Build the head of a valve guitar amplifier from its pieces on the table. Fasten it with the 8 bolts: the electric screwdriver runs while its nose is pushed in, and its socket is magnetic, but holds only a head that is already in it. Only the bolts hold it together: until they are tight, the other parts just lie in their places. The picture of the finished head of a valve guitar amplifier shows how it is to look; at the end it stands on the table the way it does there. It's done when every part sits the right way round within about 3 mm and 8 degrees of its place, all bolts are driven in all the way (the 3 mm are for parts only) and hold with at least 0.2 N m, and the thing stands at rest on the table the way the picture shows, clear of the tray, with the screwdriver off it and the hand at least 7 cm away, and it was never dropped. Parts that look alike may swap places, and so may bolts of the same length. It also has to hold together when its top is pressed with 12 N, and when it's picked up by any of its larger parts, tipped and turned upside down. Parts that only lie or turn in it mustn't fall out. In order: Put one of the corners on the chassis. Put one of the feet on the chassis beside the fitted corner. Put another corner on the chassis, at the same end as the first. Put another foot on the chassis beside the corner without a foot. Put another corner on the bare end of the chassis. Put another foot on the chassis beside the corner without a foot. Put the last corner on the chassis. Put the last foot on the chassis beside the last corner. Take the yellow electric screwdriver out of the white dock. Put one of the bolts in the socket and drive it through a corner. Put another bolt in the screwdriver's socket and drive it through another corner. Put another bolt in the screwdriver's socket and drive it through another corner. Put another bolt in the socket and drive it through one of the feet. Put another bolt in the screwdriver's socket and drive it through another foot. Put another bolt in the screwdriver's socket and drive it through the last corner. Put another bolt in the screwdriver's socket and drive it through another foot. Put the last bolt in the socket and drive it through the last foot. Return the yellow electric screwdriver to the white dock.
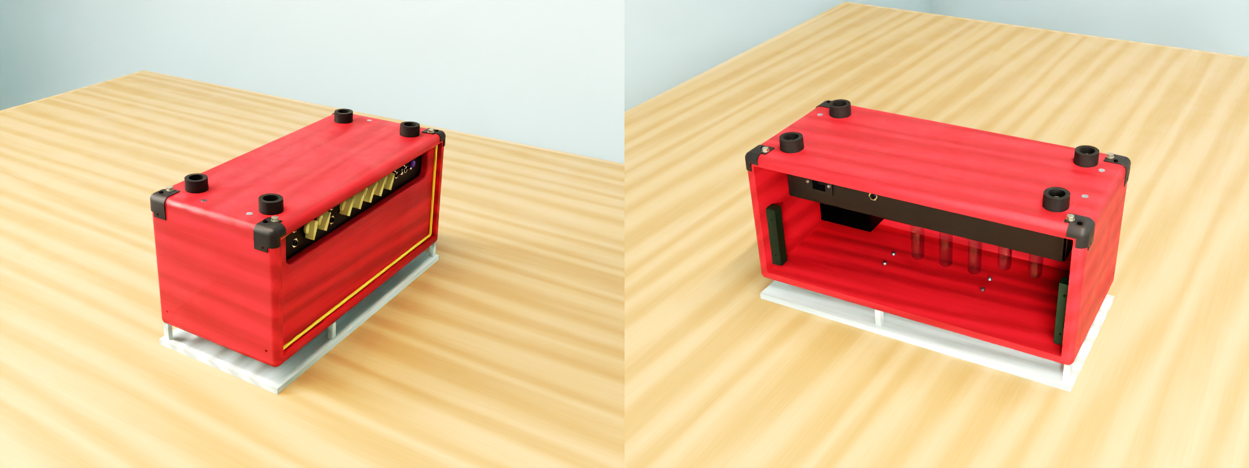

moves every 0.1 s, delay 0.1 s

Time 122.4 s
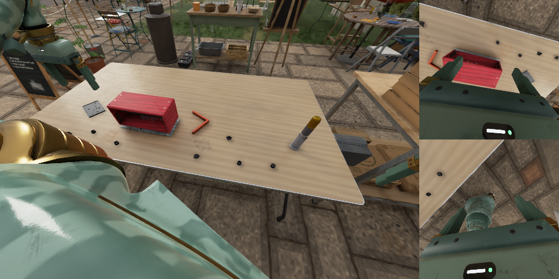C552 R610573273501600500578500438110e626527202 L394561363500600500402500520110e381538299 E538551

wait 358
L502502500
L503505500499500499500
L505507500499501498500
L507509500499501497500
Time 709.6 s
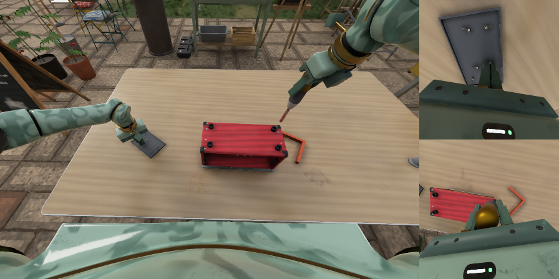C557 R568565339489594533595500532034e628532276 L420642342500600501416501446001e387551288 E500557

R475489498498499505500 L517482492497485491500
R463492499497499508500 L525478489496477486500
R453496500496499510500 L531477486496471483500
R447498500496499511500 L535479484495467481500
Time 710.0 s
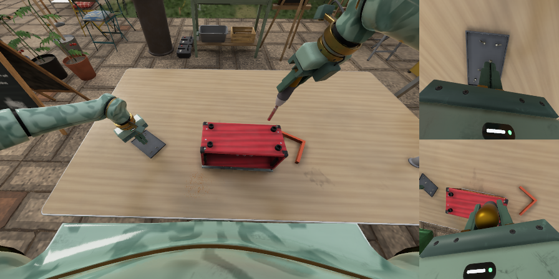C557 R555562339480594529594510533034e624530281 L429634338516599499434510425001e384550285 E500557

R445499499496499511500 L538480484495465479500
R445501500495499511500 L539479484495464478500
R446504500495499511500 L538478484495463478500
R446508500495500511500 L538478485495463478500
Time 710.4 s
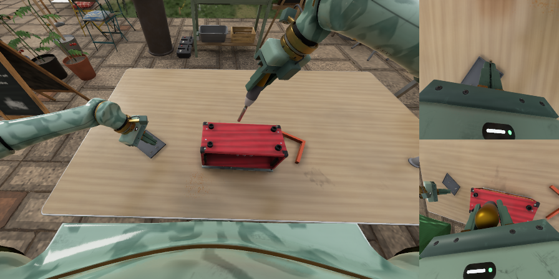C557 R532563340465591522591527533034e613531292 L445625331543590507484515402001e378552277 E500557

R446510500494500511500 L536479487496465479500
R447511501494499511500 L531481489496469481500
R447512501495499510500 L524484490497475485500
R447514500495500509500 L517488493498483489500
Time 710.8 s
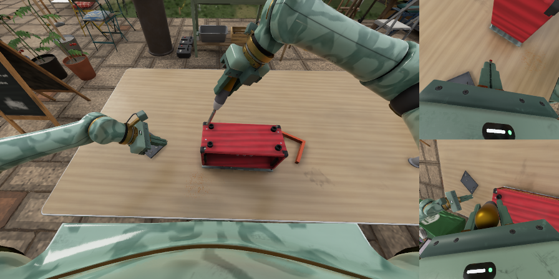C557 R509568341451586514585543530034e600537301 L459617326559577527536505407001e374554268 E500557

R450516498495500509500 L510492496499490493500
R458518496496500507500 L505496498499495497500
R468519495497500505500 L502499499
R477516494
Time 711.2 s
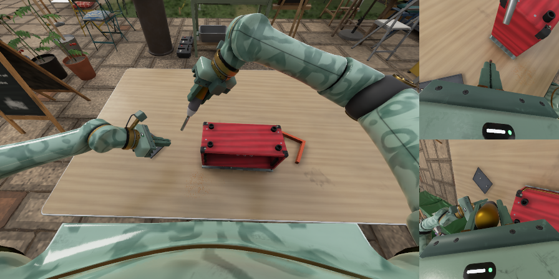C557 R489575340442581508580554527034e587545306 L463614325561572533548500412001e373556265 E500557

R485513494499500502500
R491509495
R496505497
hold
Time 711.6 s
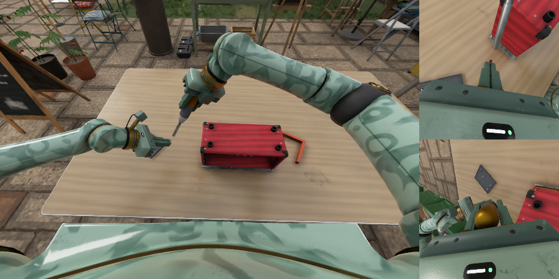C557 R483580338441580507578556526034e581549307 L463614325561572533548500412001e373556265 E500557

R500500499
hold
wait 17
R500499499
R498501498
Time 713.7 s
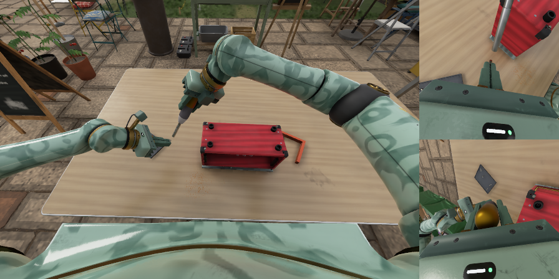C557 R482581338441580507578556526034e581550307 L463614325561572533548500412001e373556265 E500557

R497503497e497507499
R496503497
R496502497
R497502498500500501500
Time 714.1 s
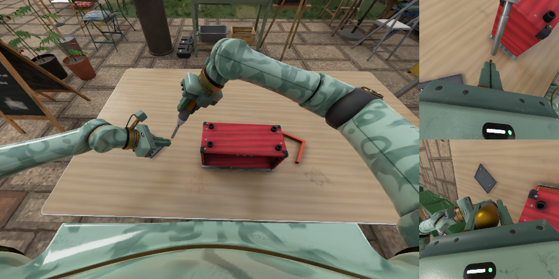C557 R481583338441580507578556527034e580552307 L463614325561572533548500412001e373556265 E500557

R497502498
R497502498 L500499499
R498502498
R499502498
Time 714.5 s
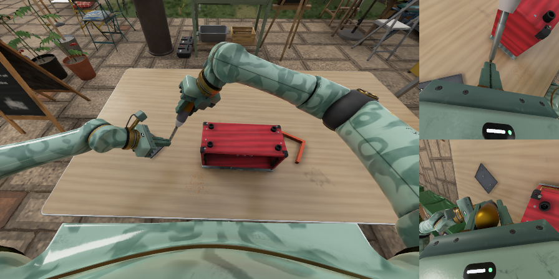C557 R479584337440580507578557527034e579553307 L463614325561572533548500412001e373556265 E500557

R499502498 L500499500
R498501498
R498501498
R498501498
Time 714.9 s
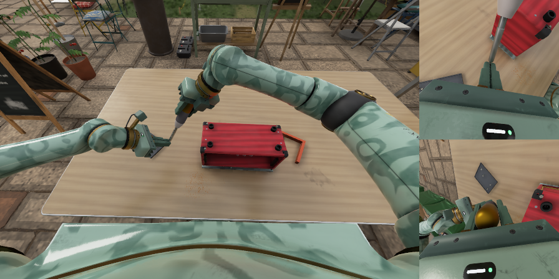C557 R479585337440580507578556526034e579554307 L463614325560573533548500412001e373556265 E500557

R501498499 L500498499
R501498500
L501499500500500500500
hold
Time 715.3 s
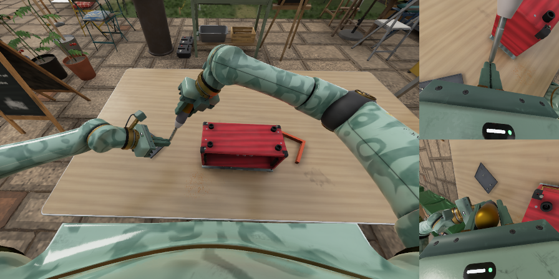C557 R479585337440580507578557527034e579554307 L462614325560572533548500412001e373556265 E500557

hold
L500499499
hold
R500499498
R501499498
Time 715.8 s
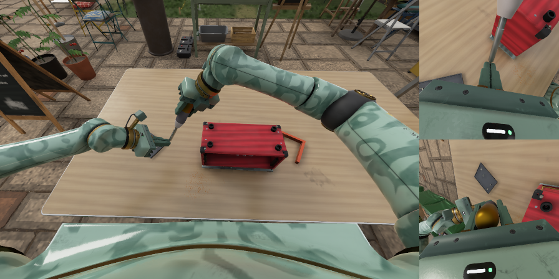C557 R479585337440580507578556527034e578554307 L463614325560573533548500412001e373556265 E500557

R501500498500499501500
R501500500
hold
R499500501
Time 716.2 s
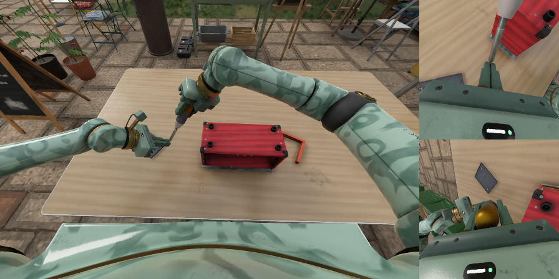C557 R479585337439579507578557527034e579554306 L463614325560573533548500412001e373556265 E500557

R498499500
R498498499
R499498498
R500498497
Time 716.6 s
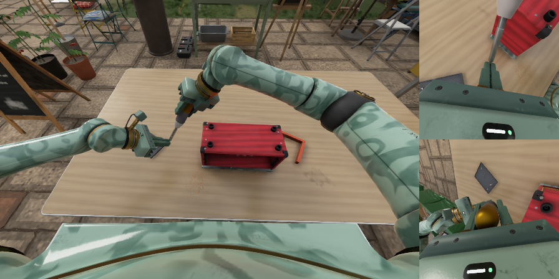C557 R479585337440580506578557527034e578554307 L462614325560573533548500412001e373556265 E500557

R500499497
R501500497
R501500498502496502500
R500500500505490503500
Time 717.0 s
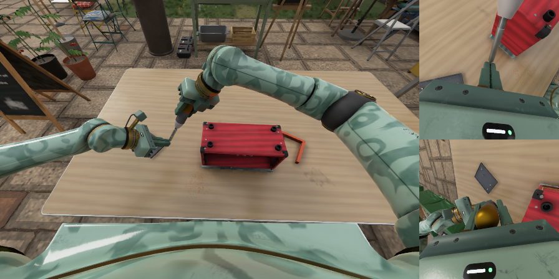C557 R479585336440580507578556527034e579554307 L462614325560573533548500412001e373556265 E500557

R499500500507486504500
R499499500508486505500
R498498499509486505500
R498498498509486504500
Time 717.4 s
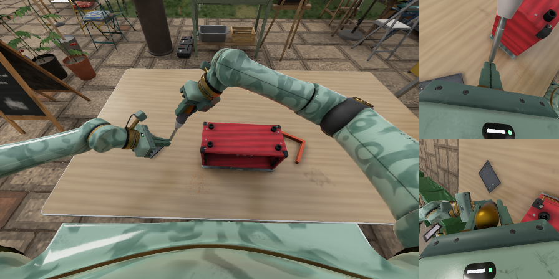C557 R479585336434575504568557546034e580558305 L463614325560573533548500412001e373556265 E500557

R498498498508486505500
R499498497508486505500
R500498497508486505500
R500499497508486505500
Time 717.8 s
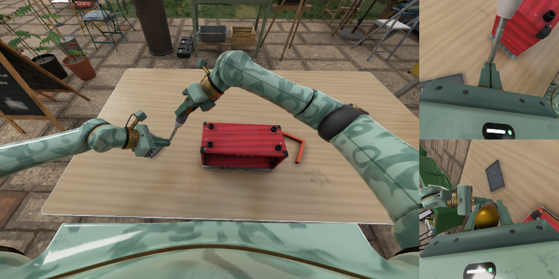C557 R478585336429571499553554566034e580561304 L462614325560573533548500412001e373556265 E500557

R500500498508486505500
R500500498508486505500
R500499498508486505500
R499499498508486504500
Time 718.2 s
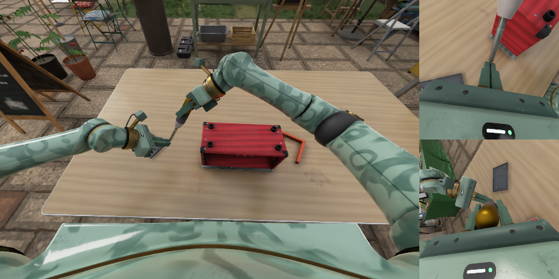C557 R478584335425565493533547582034e580565302 L463614325560573533548500412001e373556265 E500557

R499499498508486504500
R499499498508486505500
R500499497508486505500
R500499497508486504500
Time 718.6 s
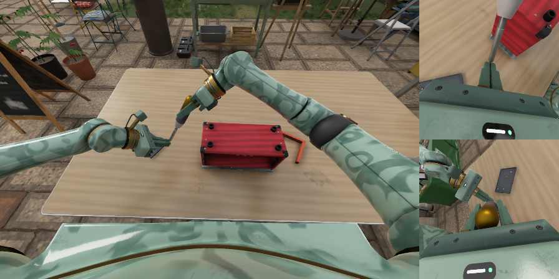C557 R478584335423562485512538592034e577567302 L463614325560573533548500412001e373556265 E500557

R499500498506490503500
hold
R500500499
hold
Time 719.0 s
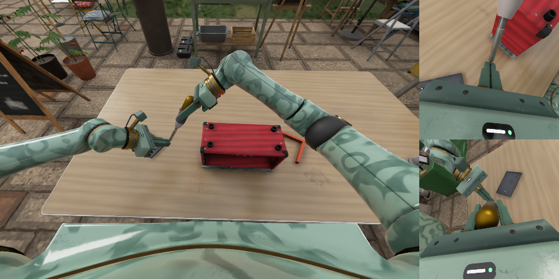C557 R478584334423560479497530595034e575568302 L462615325560573533548500412001e373556265 E500557

hold
hold
Re502496502
hold
hold
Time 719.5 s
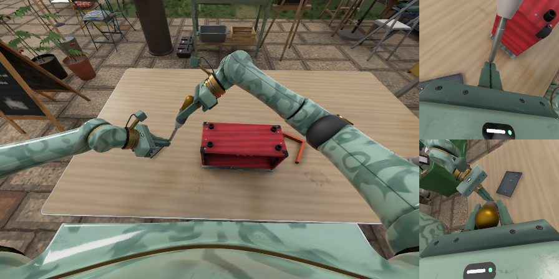C557 R478584335422560479498530595034e576567302 L462614325560573533548500412001e373556265 E500557

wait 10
R499499498
hold
R500499498
R501500499
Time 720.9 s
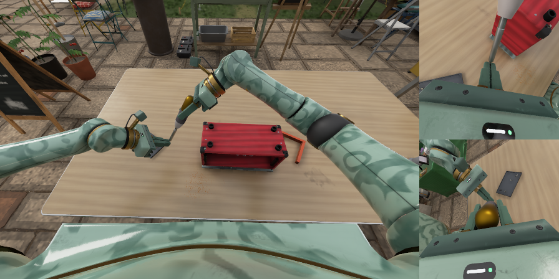C557 R478584334423560480498529596034e576566302 L462614325560573533548500412001e373556265 E500557

R501501500
R500501501
R499500501
R498498500500500499500
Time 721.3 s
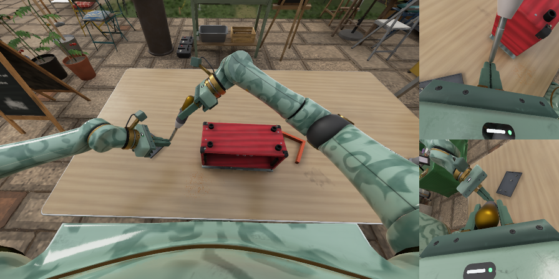C557 R478584335422559479498530595034e576567302 L462614325560573533548500412001e373556265 E500557

R498498498
R498498497
R500499497
R501499497499501500500
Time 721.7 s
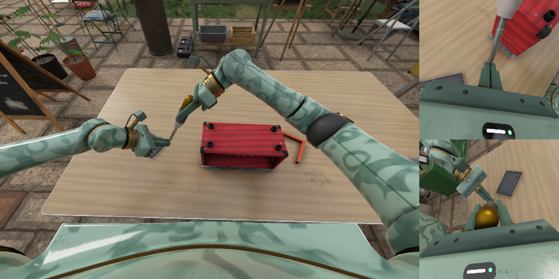C557 R478584335423560479498530595034e576566303 L462614325560573533548500412001e373556265 E500557

R501500499495506498500
R501501500492511496500
R500501501491513495500
R500501501491514495500
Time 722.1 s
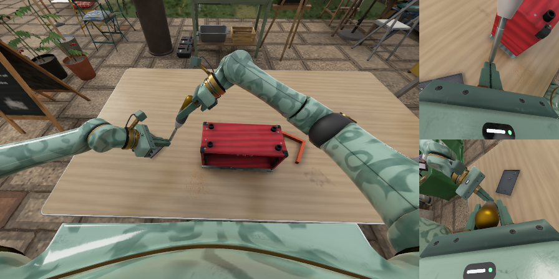C557 R478584335423561483508535593034e577566302 L463614325560573533548500412001e373556265 E500557

R500500501491514495500
R499500500491514495500
R499499500491514495500
R500499499491513495500
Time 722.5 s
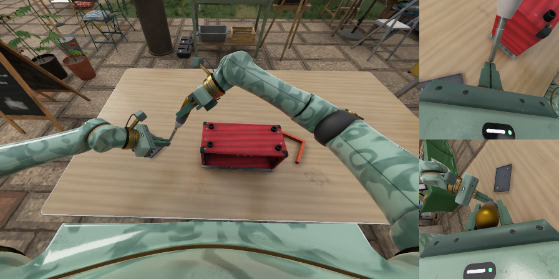C557 R478584335425565491530546584034e579563303 L462614325560573533548500412001e373556265 E500557

R500499499491513496500
R501500498491514496500
R501500499491514496500
R501500500491513496500
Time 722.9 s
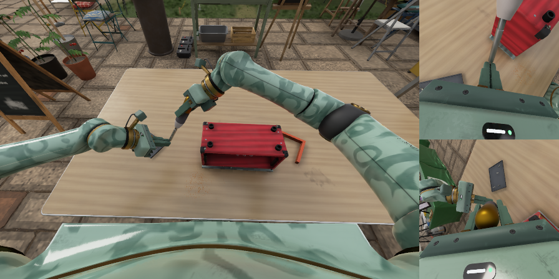C557 R478585336428570498549553569034e581560304 L463614325560573533548500412001e373556265 E500557

R501500500491513495500
R500500500491513495500
R500500499491513495500
R501499499491514495500
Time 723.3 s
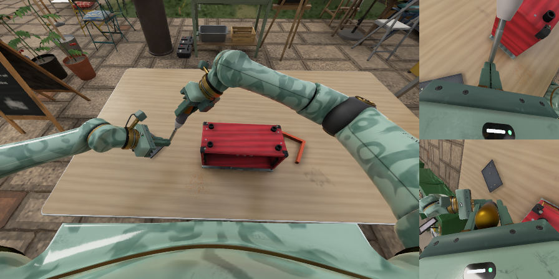C557 R478585336433574503565557550034e580556305 L463614325560573533548500412001e373556265 E500557

R501499499491514496500
R500500499492512496500
hold
R500500499498502500500
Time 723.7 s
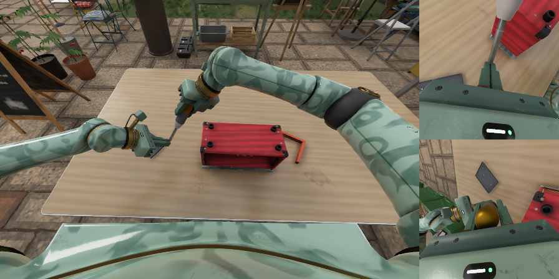C557 R478585336440579506577557529034e579552307 L462614325560573533548500412001e373556265 E500557

hold
hold
hold
hold
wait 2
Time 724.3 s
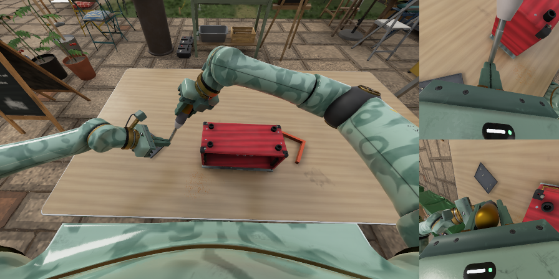C557 R478586336440580507578557526034e579551307 L462614325560573533548500412001e373556265 E500557

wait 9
L501500500500500500514
L501500500500500500506
hold
R500498499
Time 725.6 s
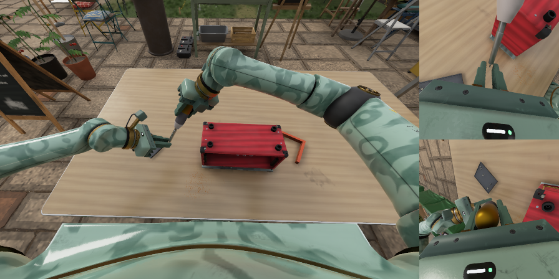C557 R478586336440580506578557526034e579551307 L463614325560573533548500412005e373556265 E500557

L500499499500500500506
hold
hold
hold
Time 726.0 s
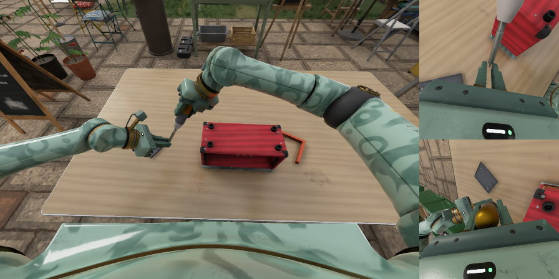C557 R478586336440580506578557526034e579551307 L463614325560573533548500412011e373556265 E500557

hold
L498499499
L497498497
L493495495
L489493493
L488493493
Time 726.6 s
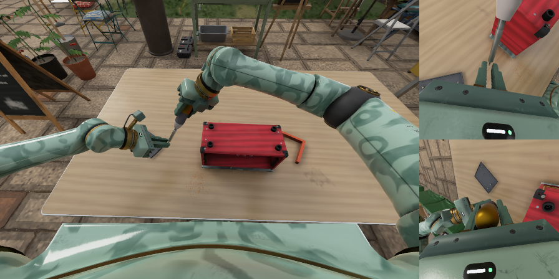C557 R478586336440580506578557526034e579551307 L461613324560573533548500412011e372554264 E500557

L491494494
L495497496
L498499498
hold
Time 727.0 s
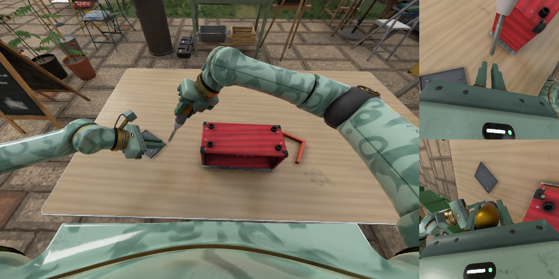C557 R478586336440580506578557526034e579551307 L457611322560573533548500412011e369551260 E500557

L500499500
hold
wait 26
R502497499501498499500 L499500500499498500500
R504492497502496499500 L497502501496494499500
